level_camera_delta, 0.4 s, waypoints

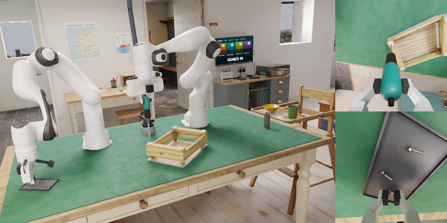R -676 624 1179, 0 100 1, 28 1 -96, 9. L -127 317 1379, 1 100 0, 82 0 58, 35. Camera 650, -2 27 96, 100 6 0

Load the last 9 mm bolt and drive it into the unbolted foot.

R500499500500496500501 L500499500500500500490
